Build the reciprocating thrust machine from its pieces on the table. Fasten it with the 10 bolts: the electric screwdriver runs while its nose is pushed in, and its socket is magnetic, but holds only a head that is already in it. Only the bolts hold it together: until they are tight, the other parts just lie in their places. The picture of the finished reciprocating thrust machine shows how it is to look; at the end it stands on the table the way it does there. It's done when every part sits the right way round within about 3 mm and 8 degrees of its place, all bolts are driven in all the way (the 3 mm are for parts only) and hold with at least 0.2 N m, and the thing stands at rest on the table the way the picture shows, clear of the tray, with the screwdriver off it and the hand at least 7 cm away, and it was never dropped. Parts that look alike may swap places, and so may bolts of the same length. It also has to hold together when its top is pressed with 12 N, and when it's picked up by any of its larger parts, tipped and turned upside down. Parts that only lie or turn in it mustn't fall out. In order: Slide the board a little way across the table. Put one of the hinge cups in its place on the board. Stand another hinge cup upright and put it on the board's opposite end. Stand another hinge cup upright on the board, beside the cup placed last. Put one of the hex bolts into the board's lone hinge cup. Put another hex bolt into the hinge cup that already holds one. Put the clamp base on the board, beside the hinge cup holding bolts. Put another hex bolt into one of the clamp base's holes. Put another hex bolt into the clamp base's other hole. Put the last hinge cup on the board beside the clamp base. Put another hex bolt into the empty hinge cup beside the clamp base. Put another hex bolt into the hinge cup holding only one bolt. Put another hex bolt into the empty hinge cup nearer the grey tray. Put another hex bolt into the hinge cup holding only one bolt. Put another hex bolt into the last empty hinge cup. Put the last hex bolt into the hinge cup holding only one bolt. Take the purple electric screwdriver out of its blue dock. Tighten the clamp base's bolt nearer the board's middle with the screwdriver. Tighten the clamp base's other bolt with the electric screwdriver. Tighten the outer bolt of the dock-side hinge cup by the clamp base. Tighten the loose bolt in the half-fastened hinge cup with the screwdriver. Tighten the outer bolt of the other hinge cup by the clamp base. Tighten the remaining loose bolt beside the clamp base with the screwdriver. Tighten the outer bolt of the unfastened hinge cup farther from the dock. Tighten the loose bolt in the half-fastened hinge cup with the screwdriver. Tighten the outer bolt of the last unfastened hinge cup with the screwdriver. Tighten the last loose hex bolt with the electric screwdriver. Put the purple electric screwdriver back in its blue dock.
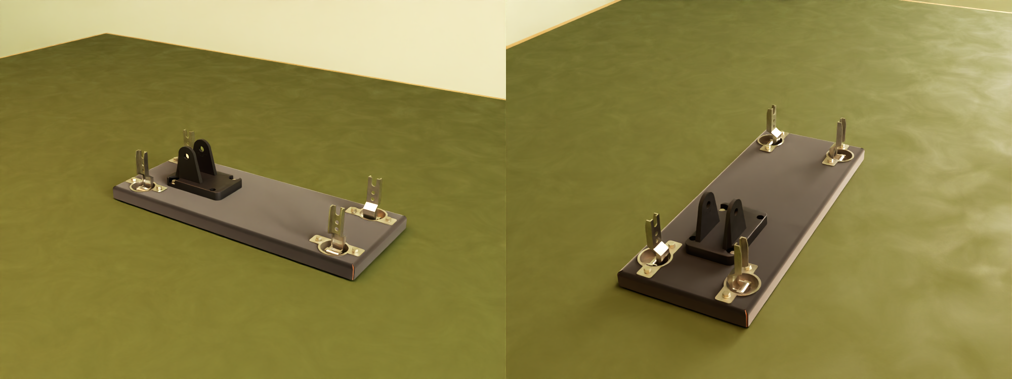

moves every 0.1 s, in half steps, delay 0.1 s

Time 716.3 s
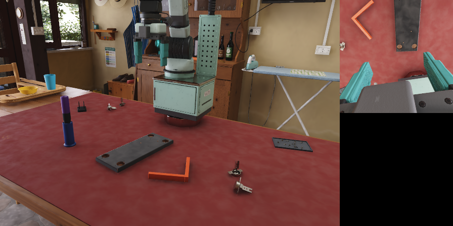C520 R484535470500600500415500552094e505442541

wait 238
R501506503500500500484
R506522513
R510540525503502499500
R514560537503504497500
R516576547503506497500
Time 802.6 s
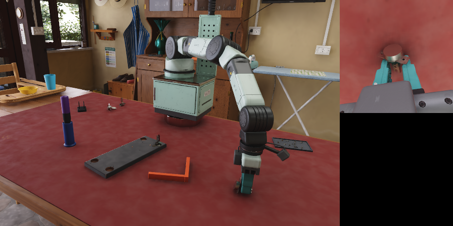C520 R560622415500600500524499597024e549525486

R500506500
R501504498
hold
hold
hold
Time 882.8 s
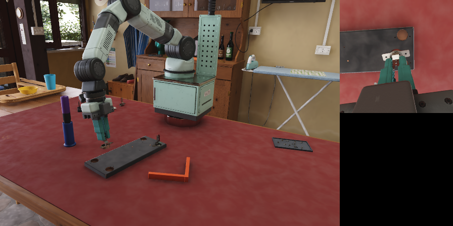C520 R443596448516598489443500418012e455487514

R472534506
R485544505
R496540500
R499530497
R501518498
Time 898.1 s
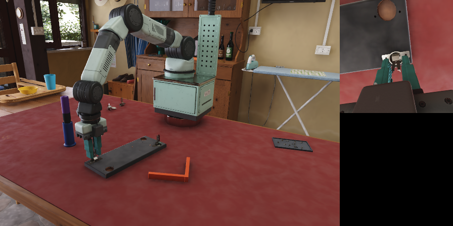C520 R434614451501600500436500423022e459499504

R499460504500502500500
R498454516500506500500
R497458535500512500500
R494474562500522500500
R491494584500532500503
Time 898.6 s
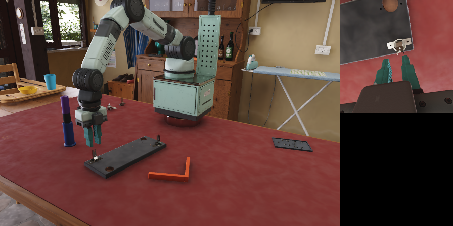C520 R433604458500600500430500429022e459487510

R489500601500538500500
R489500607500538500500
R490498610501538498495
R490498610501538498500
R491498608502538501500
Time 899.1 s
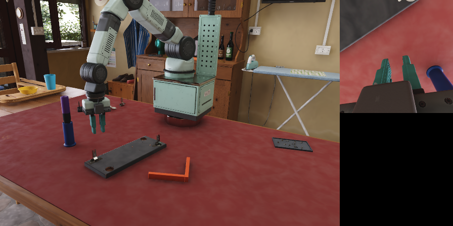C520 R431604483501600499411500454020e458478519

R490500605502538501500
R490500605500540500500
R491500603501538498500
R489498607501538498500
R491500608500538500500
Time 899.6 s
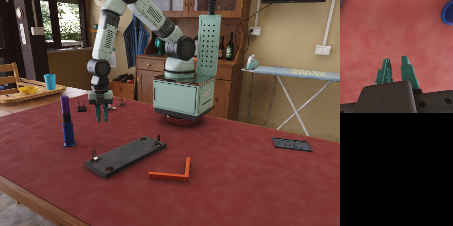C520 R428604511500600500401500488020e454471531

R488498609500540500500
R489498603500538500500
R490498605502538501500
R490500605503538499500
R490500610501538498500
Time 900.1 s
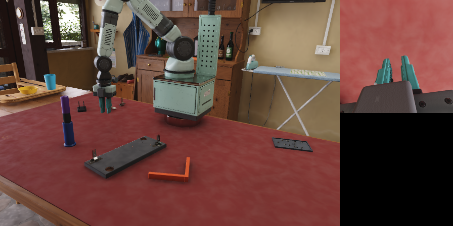C520 R426603540500600500403500524020e450467548

R491500608500538500500
R491500603500538500500
R490498605500538500500
R490498605500538500500
R491500608502540501500
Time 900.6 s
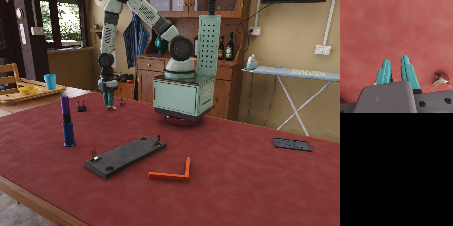C520 R423603571500600499420501560020e446466572

R491500603502538501500
R489500607500538500500
R489500603500536500500
R491500595501534498500
R492498576501528498500e502508535
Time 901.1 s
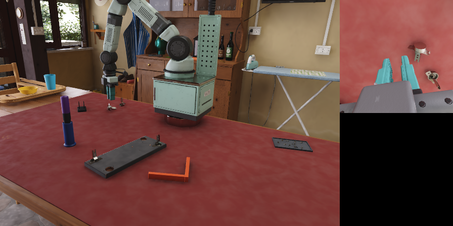C520 R420603596500600500442500581020e447468587

R495498554500520500500
R496498533502512501500
R499500519502506501500
R498500512500504500500
R499500508
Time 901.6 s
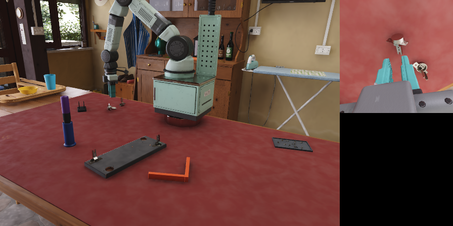C520 R419603607500600500454500589020e448469593

R499500504
hold
hold
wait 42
R503506499503502508500
R506512496512502519500
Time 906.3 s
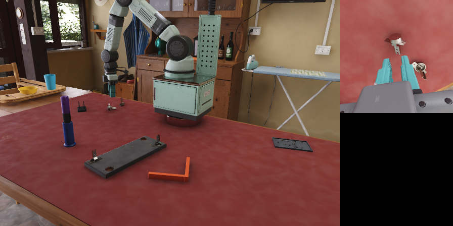C520 R419603608501600500454500589020e448469594

R508520490520502531500
R511526487529502543500
R513526488530504550500
R514524490532504551500e450562490
R509522493528502545500
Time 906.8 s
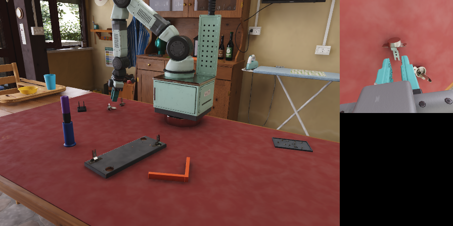C520 R421609606471594519461470587020e444472590

R503520497520502531500
R496520500511500517500
R492520505504500506500
R491518507
R492514505
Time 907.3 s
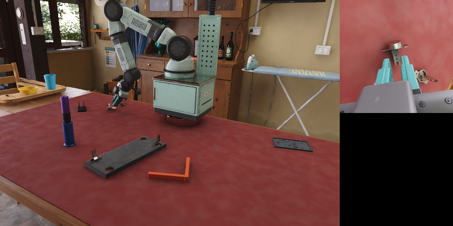C520 R422614605450580533472449581020e434488589

R495508502
R497504503
R497502501
hold
hold
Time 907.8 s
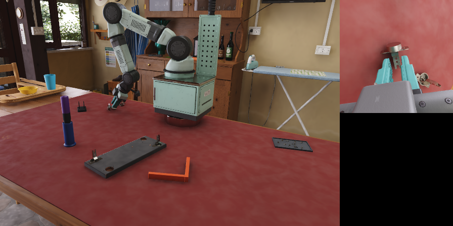C520 R421616606450580533472449581020e433490589

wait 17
R500502500
R498504499501500503500
R496506500
R495508502502502501500
R496508505
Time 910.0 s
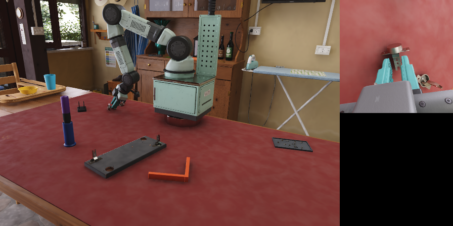C520 R420617606449579534473448581020e432491589

R497508503500500500500
R497508503
R495508502
R495506502
R497504503
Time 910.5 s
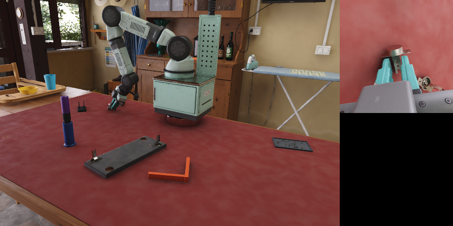C520 R419619607449579534474448581020e431493589

hold
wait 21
R500500500500500500480
hold
hold
hold
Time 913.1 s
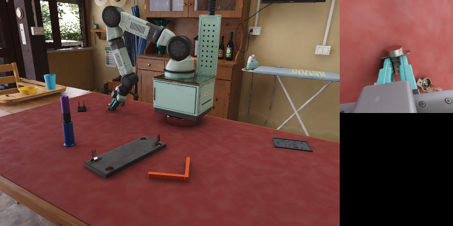C520 R419620607449579534473447581013e431494589

hold
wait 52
R499486497
R499470497
R497460490495496490500
R497460480490492477500
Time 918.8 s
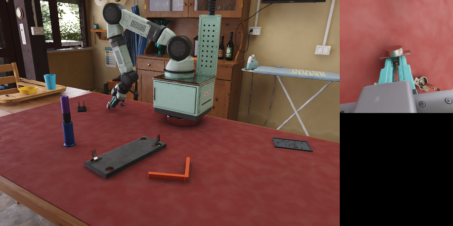C520 R419616607450580534473448581012e432490588

R498460471484488464500
R499462468482486457500
R502470473487486456500
R505480481492488459500
R513490488499488452500
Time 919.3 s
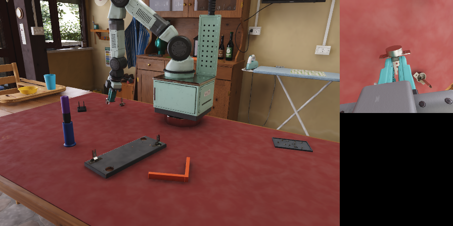C520 R419607600477595519450472582012e443471581

R518492492502484443500
R517494500509484437500
R515494510516484435500
R512494519529486436500
R506496528535486441500
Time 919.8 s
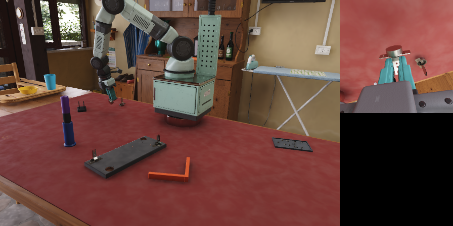C520 R423604600531591529430500572012e437482553

R498498527537488448500
R494500526537488454500
R490504520538492463500e482608446
R486510514537494471500
R478516507542494473500
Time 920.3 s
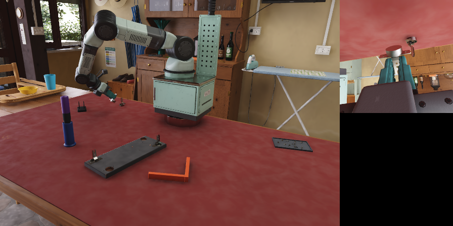C520 R421604606557558558426506567012e430510538

R473520503545494472500
R477524500539494476500
R487526501525496486500
R494526500511498494500
R498528499
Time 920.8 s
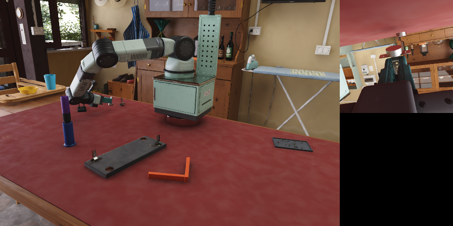C520 R416610606562530573424500565012e430533535

R498524499
R499516502
R499510502
R500506500
hold
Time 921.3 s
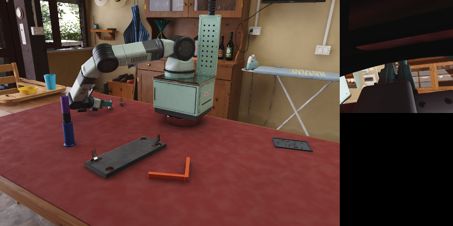C520 R416614606562529573424500565012e430539536

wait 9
R500502500
R500504500
R500506500
R500506500
hold
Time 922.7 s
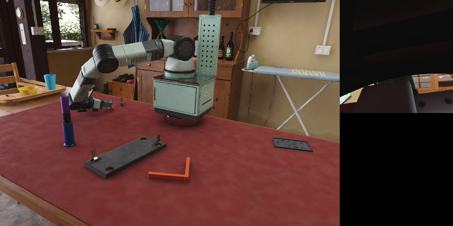C520 R416615606562529573424500565012e430540537

R500504500
R500504500
R500500500
hold
hold
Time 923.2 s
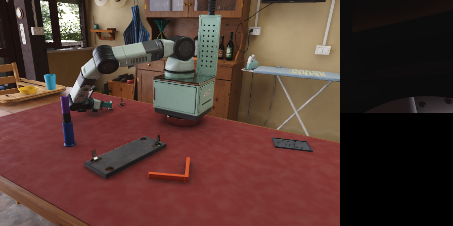C520 R416616606562529573424500565012e430540537

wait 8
R500500500500500500518
hold
hold
hold
hold
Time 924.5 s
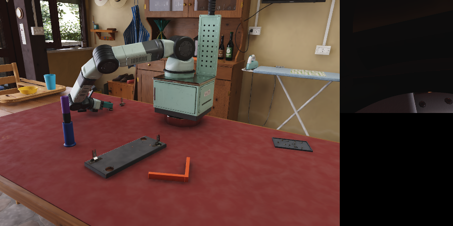C520 R416616606562529573424500565030e430540537

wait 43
R499496497
R493482491
R489470485
R489468485497500503500
R491470490493500506500
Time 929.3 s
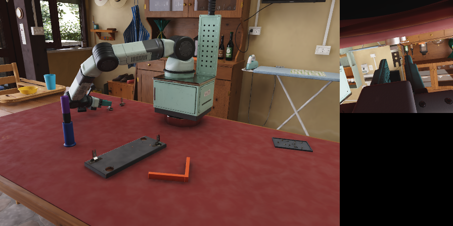C520 R414612604562529573424500565030e430538536

R497480497481500516500
R502490501468500527504
R505492504459502536500
R503490508450500541500
R506490507448500542500
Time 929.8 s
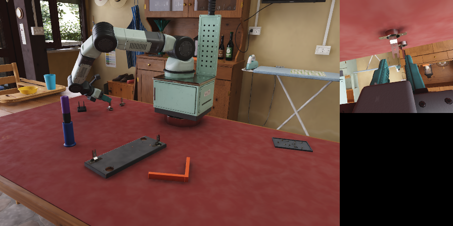C520 R414607604549565558424500565034e430509539

R506486507447500544500
R504484506446500546500
R502484505449500545500
R503484503453502540500
R503484503459500534500
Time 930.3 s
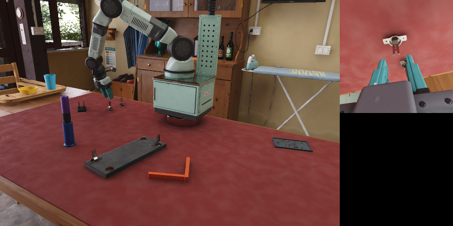C520 R415604605520595523424500565034e436481561

R501486503469500525500
R499490502478500517500
R500494500488500510500
R500496500493500506500
R500498500494500504500
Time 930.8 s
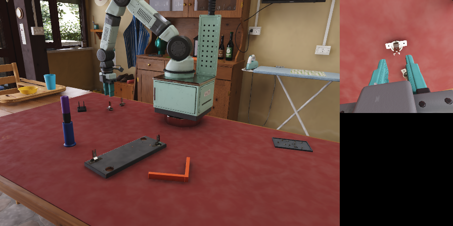C520 R415601606502600502424500564034e446469586

hold
hold
hold
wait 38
R500504500
R501518503
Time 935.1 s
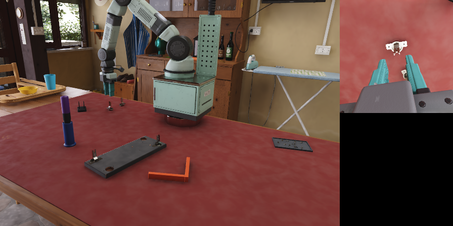C520 R415601606501600500424500565034e447469589

R501534503
R501546503
R501550503499502502500
R500542500
R500532500500500500500
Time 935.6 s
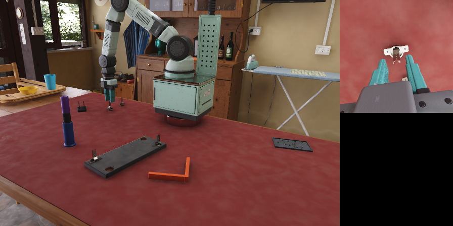C520 R416611606500600499424501565034e442476593

R500520500
R500512500
R500508500
R500504500
R500502500
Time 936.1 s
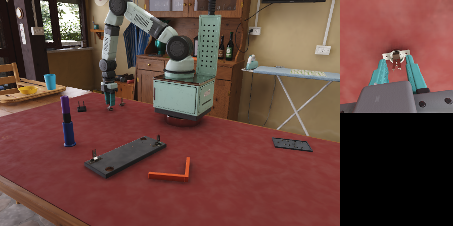C520 R416616606500600500424501565034e440480594

hold
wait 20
R500500500500500500466
hold
hold
hold
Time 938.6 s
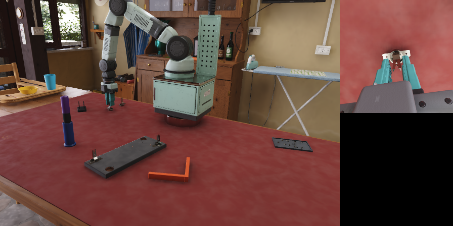C520 R416616606500600500424501565016e440480594

hold
hold
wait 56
R500486500
R500466496
R503450480500506500500
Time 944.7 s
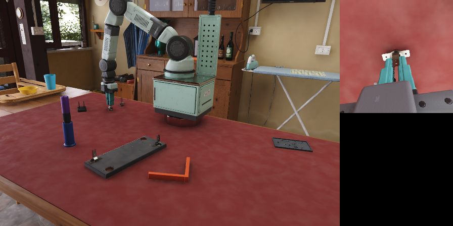C520 R416615606500600500424500565012e440479594

R508444456498512499500
R514458430497518501500
R518476408497524501500
R520490396496528500500
R520494396496528500500
